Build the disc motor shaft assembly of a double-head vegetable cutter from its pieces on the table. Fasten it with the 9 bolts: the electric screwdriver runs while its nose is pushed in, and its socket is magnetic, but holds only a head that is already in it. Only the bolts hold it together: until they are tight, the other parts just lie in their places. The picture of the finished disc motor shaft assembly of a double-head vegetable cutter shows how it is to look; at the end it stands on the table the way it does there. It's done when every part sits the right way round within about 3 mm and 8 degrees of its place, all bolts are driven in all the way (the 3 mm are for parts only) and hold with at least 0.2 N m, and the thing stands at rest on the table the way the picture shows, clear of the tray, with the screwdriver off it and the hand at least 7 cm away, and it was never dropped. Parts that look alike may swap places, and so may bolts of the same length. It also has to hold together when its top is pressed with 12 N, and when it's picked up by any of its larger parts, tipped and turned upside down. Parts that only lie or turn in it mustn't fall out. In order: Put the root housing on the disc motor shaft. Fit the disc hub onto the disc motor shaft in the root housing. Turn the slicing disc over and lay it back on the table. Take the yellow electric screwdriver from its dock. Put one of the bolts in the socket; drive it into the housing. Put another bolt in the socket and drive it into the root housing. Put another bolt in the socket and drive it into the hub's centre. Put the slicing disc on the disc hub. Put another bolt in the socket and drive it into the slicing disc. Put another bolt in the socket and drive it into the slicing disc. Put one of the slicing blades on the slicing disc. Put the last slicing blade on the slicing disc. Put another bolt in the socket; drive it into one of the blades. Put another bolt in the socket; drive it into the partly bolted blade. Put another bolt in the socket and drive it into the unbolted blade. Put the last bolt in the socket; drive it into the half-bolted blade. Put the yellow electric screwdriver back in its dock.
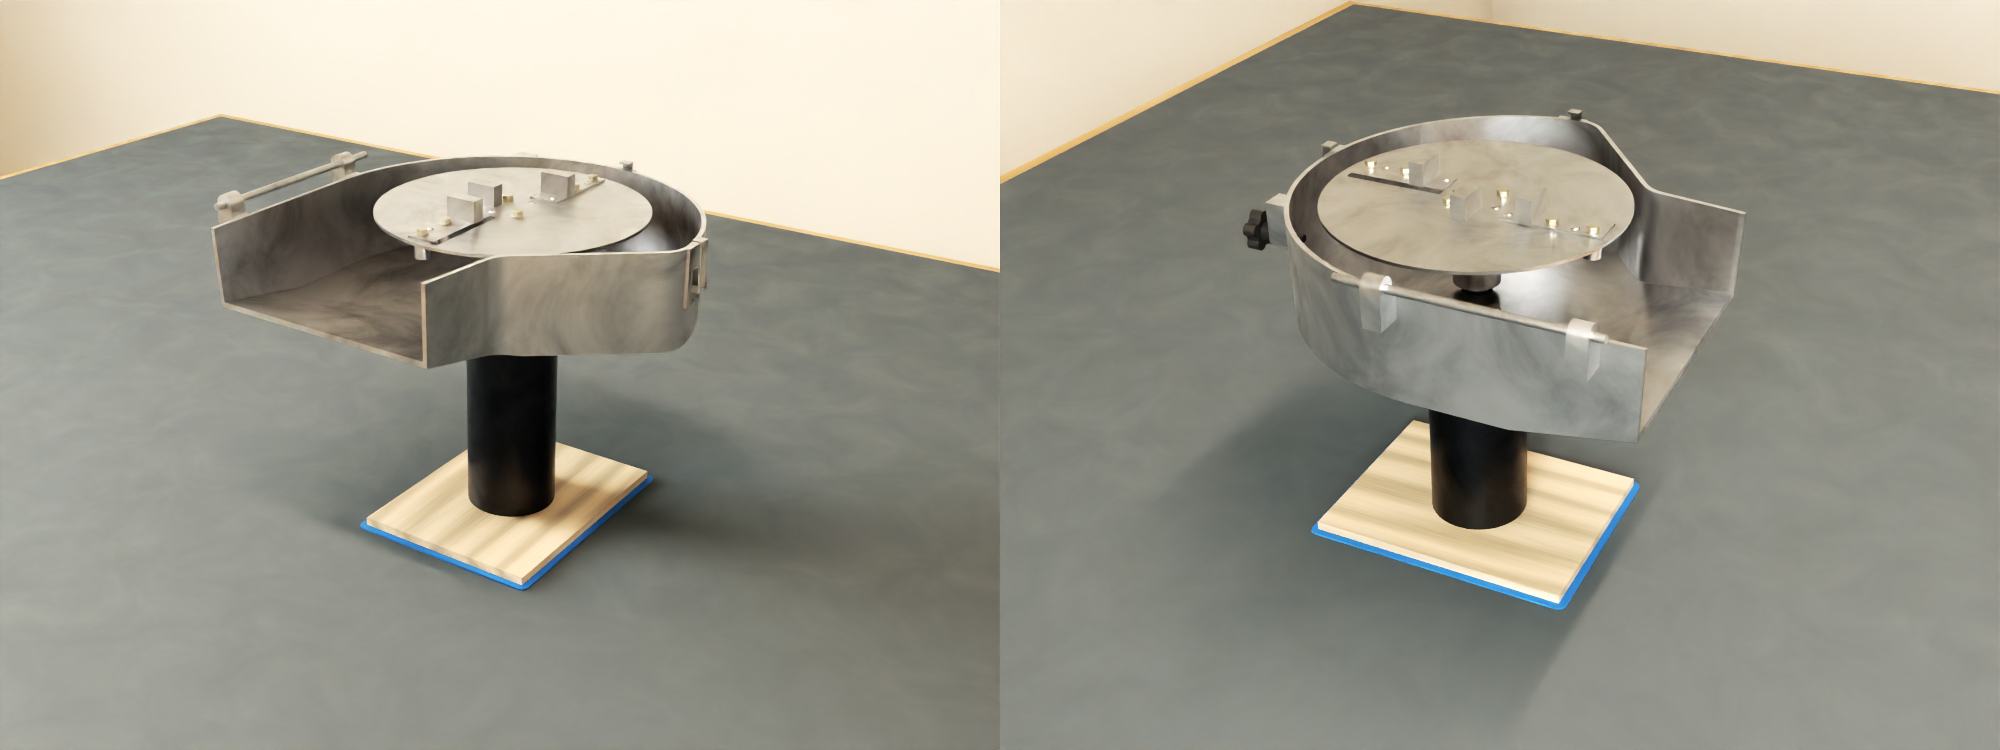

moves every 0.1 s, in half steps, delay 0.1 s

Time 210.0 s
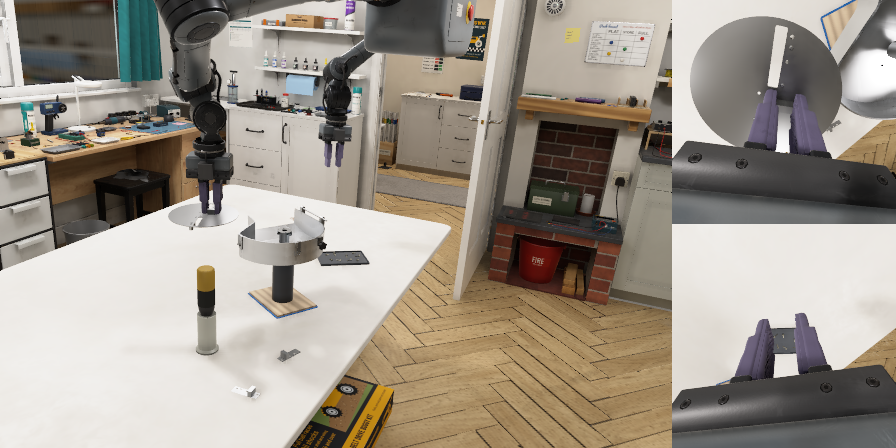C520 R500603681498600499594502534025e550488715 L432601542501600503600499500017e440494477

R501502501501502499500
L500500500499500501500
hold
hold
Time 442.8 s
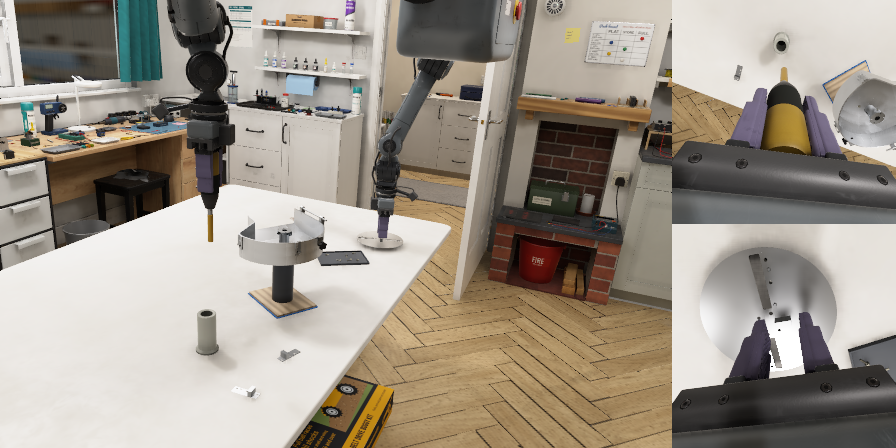C520 R545656668500600500501500400032e570515663 L441575502500600500515500599036e448470438

R500514500
R500508500
R499506501
hold
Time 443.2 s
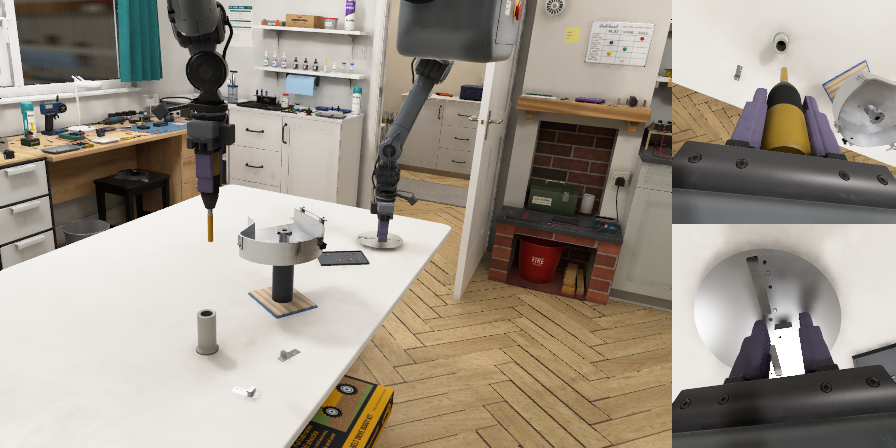C520 R545659668500600500501500400032e569518661 L441575502500600500515500599036e448470438

R500500500
R500500500501500499478
R500500500
hold
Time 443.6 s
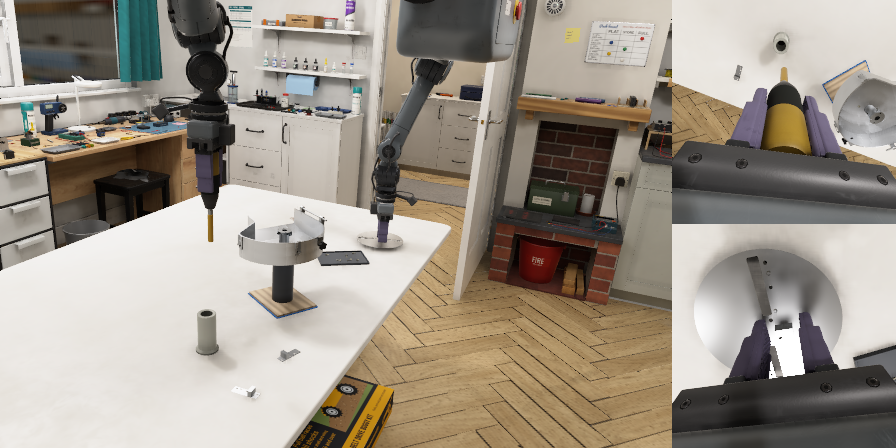C520 R545659668500600501501501400032e569519660 L441575502500600500515500599036e448470438

hold
hold
hold
hold
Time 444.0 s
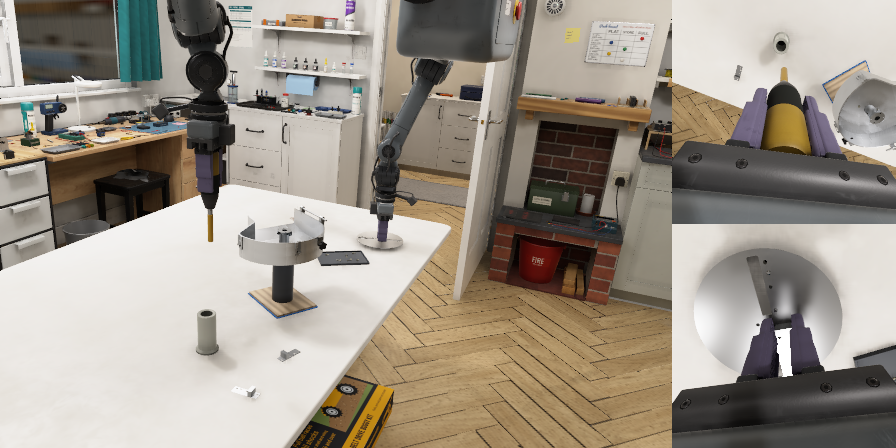C520 R545659668501600501501501400017e569519660 L441575502500600500515500599036e448470438

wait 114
R500498500
R500492500
R497482500
R493468495500496500500
R489454485500490500500
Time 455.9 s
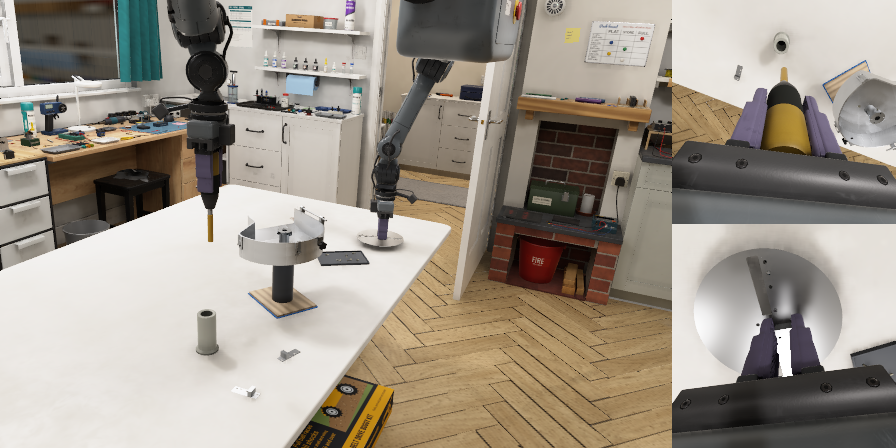C520 R545657668501600501501501400017e569517661 L441575502500600500515500599036e448470438

R482446473500482500500e507456526
R472442460500472500500
R465440448499466501500
R462440440499462501500
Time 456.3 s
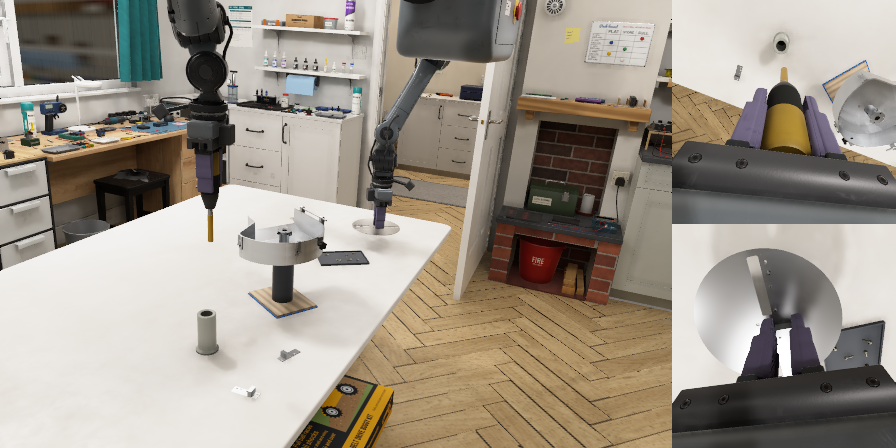C520 R540644661500600501518501402017e571508667 L441575502500600500515500599036e448471438

R460442437500458500500
R458442438500458500500
R458440438499458499500e474478507
R459440440500458500500
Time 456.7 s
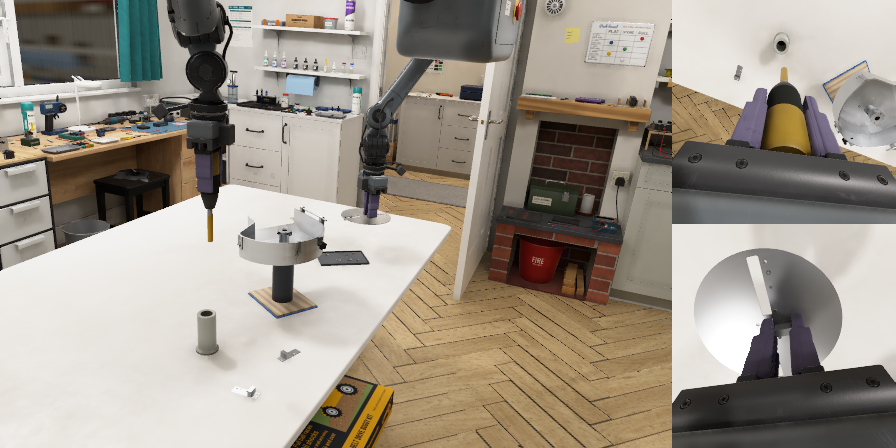C520 R531631647500600501548501412017e570502669 L441575502500600500515500599036e448470438

R458440438500458500500
R460442437500458500500
R457442437500458500500
R458442438500458500500e448488496
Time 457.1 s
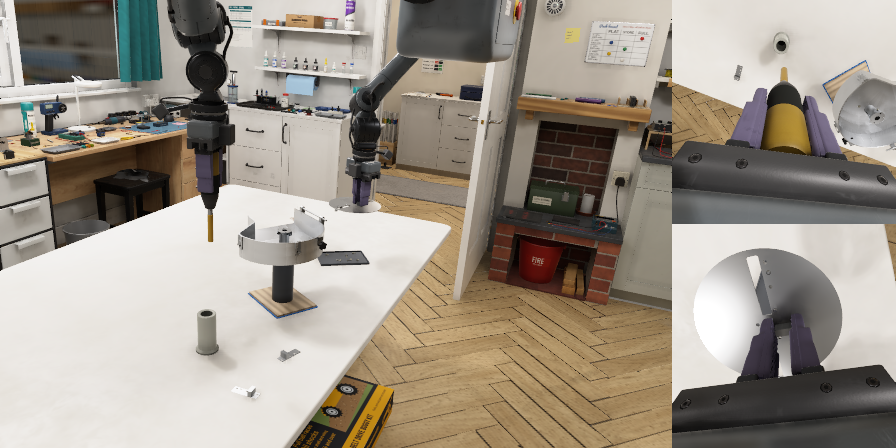C520 R522618633500600501574501433017e564498670 L441575502500600500515500599036e448470438

R458444438500458500500
R460446437500458500500
R456456432500458500500
R453468432500458500500
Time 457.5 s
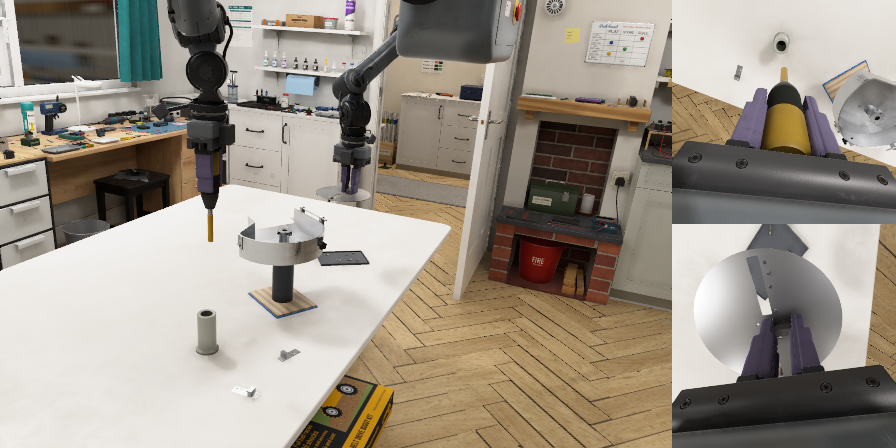C520 R512606620499600501592501461017e552496669 L441575502500600500515500599036e448471438

R450478426500458500500e417502464 L499498499
R450488424500458500500
R449494422500458500500
R451496421500460500500
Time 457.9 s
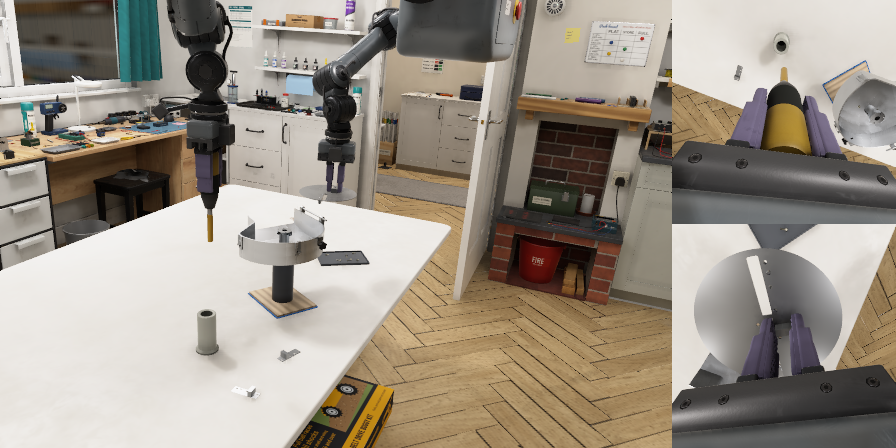C520 R501602603500600501600501493017e534497661 L441575502500600500515500599036e448470438

R449498419500460500500e421506436
R446498419499458501500
R446498419499458501500
R449498422500458500500
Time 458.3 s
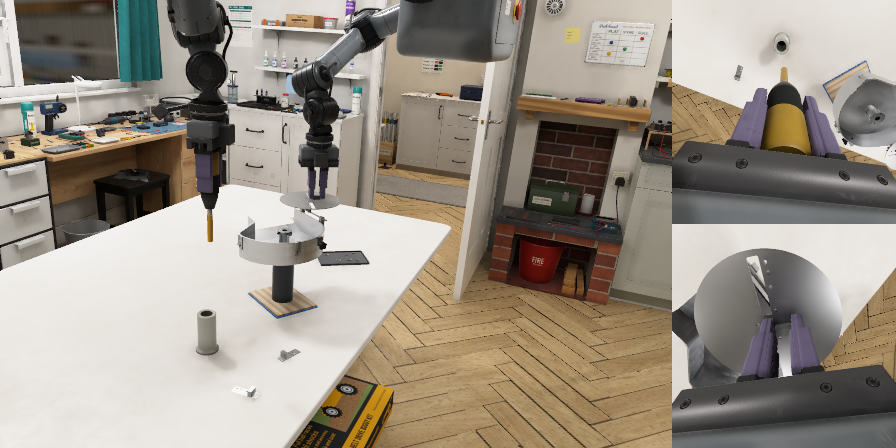C520 R489602585500600500597500525017e517499646 L441575501500600500515500599036e448470438

R449500425500460500500
R451504431499464501500
R463512444499470501500e464500439
R474522459500478500500
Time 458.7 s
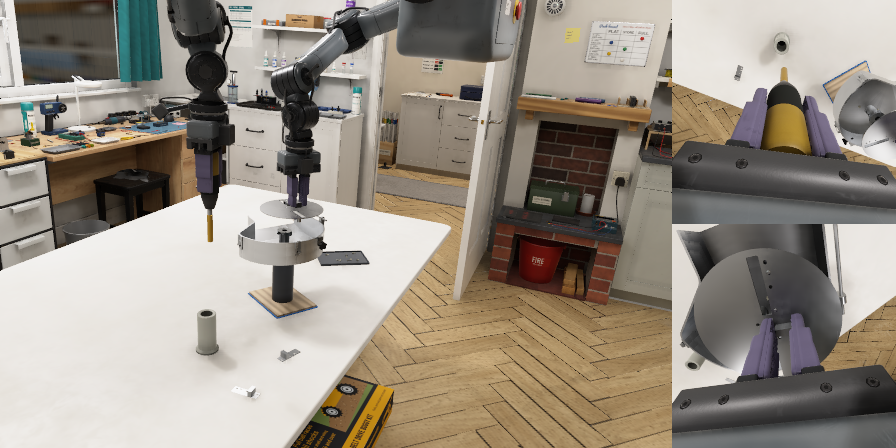C520 R478603569500600500585500552017e505500630 L441575501500600500515500599036e448470438

R483526475500488503500
R492528488499494501500
R499524499500498500500
R500516500
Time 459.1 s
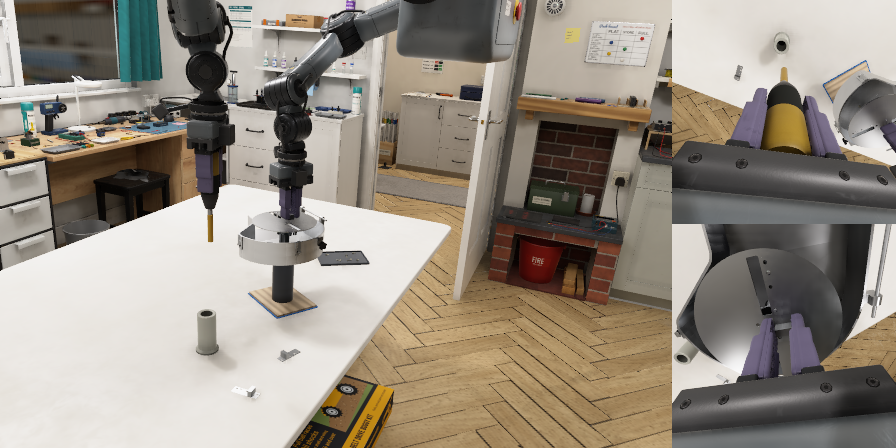C520 R475609565500600500580500560017e501502622 L441575502500600500515500599036e448471438

hold
hold
hold
hold
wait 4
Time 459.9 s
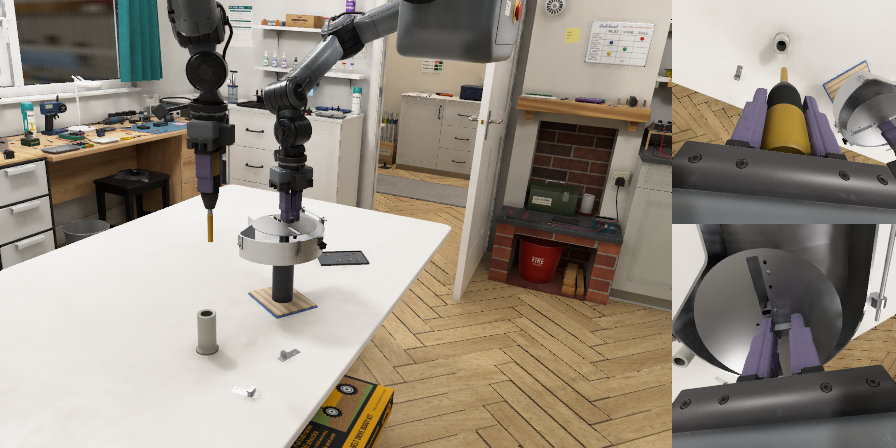C520 R475611564500600500580500560017e501504621 L441575501500600500515500599036e448471438

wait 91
R499502501
R499506501
R500508500499502501500
R500510500
R501508501
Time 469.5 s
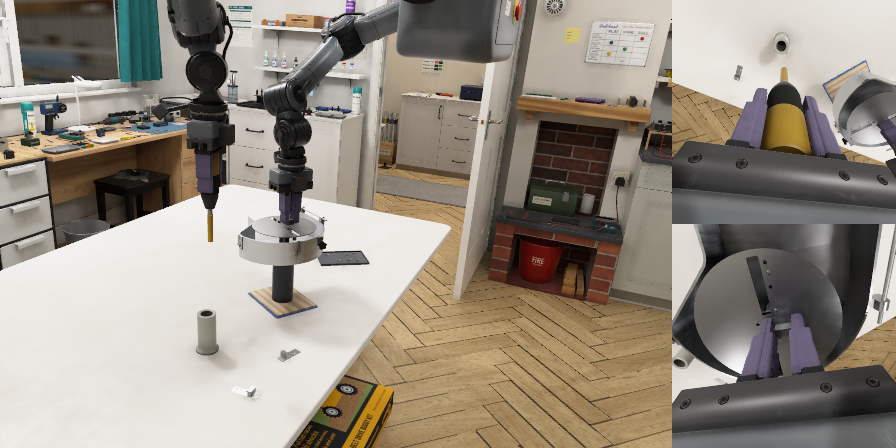C520 R475612564499600500581501559017e502504621 L441575501500600500515500599036e448471438

R500504500
hold
R497500500
R499502499
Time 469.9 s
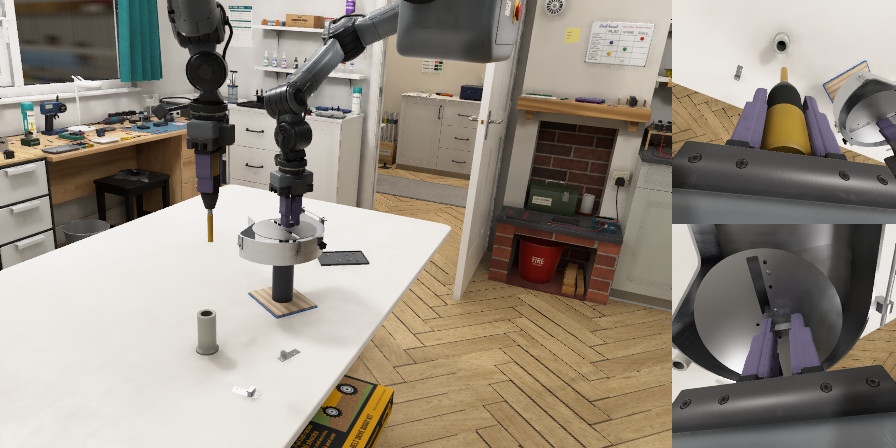C520 R475614565499600500581501559017e502505621 L441575501500600500515500599036e448471438

hold
R500500500
R499500501
hold
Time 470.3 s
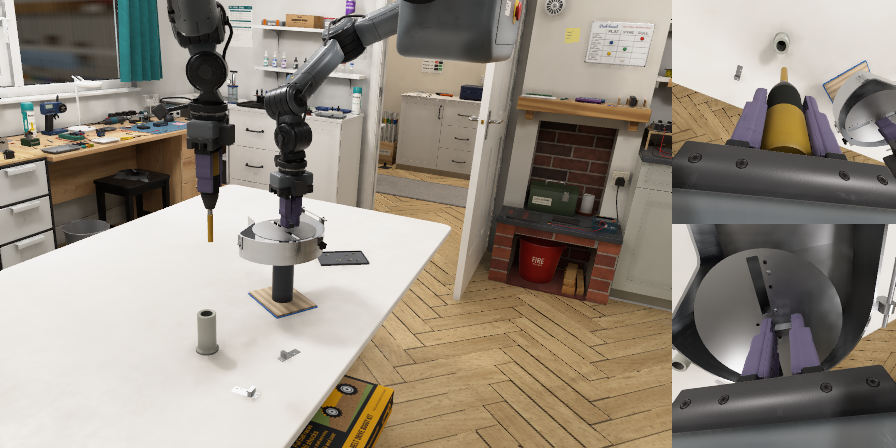C520 R475614565499600500581501559017e502506621 L441575502500600500515500599036e448471438

R500500500
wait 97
R500502500500500500515
R500502500500500500512
hold
hold
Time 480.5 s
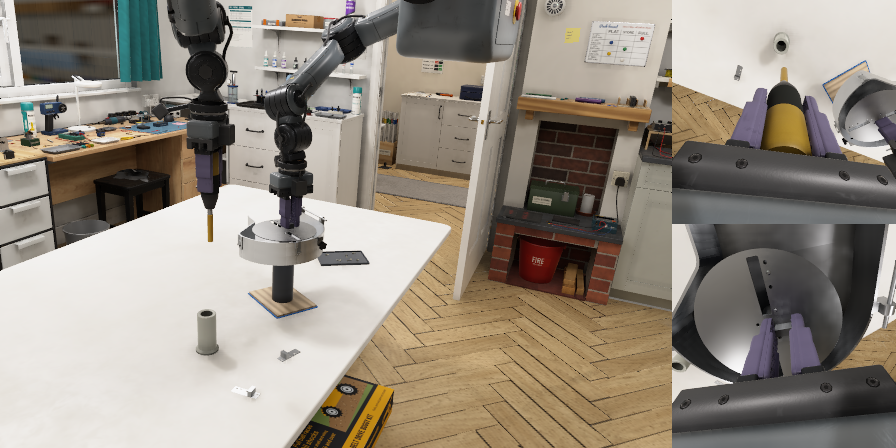C520 R475614565499600500581501559022e502506620 L441575502500600500515500599036e448471438

hold
hold
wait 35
R497496500 L498498504
R497488500 L496496514
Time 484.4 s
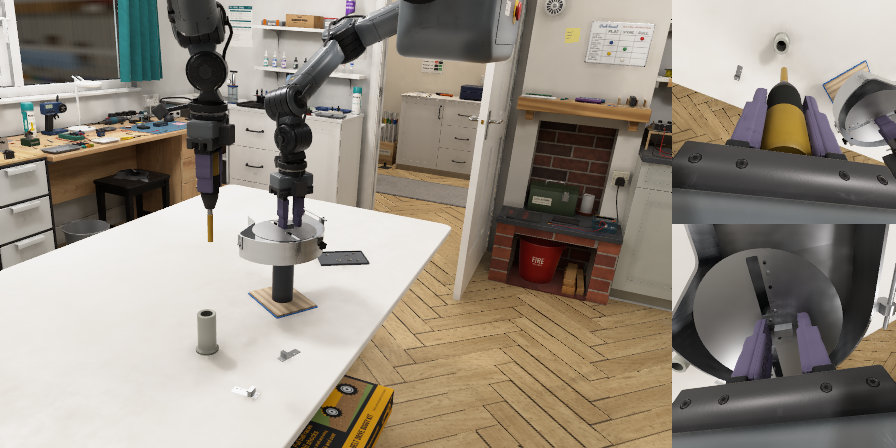C520 R475615565499600500581501559029e502506620 L441575502500600500515500599036e448471438

R501478504500504500500 L496492528
R508470515500512500500 L495490545
R515468529500524500480 L492488563
R521474548500540500500 L489486577
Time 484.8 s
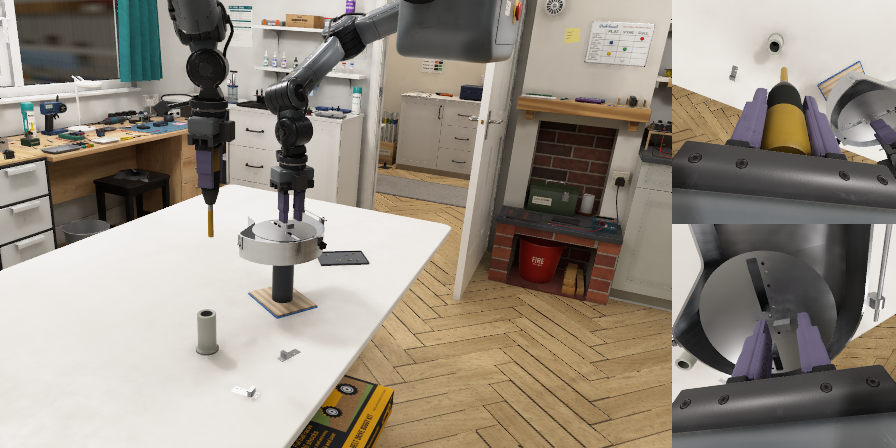C520 R476610566499600500583501555029e503504623 L440574508500600500515500599036e445470443

R529482565500554500500 L485484586
R537492577500566500500e550500574 L485484588e477490585
R541500584499572499500 L487482590500502500500
R542502589499574499500 L485482588
